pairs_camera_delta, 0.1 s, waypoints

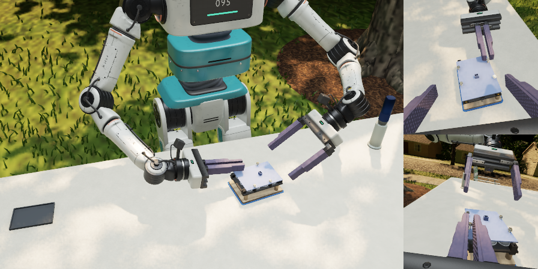R 114 93 1148, 96 -4 29, 26 56 -78, 8. L 239 74 1112, -76 62 19, -28 -57 77, 128. Base. Camera 831, 0 -80 -60

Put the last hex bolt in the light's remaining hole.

R: position x=+0 y=+2 z=+2 rotation rx=+0.3 ry=+0.1 rz=-0.4 grip=-8 | L: position x=-1 y=+0 z=+0 rotation rx=-0.1 ry=+0.2 rz=+0.0 | base forward=+0 left=+0 turn_left=+0.0
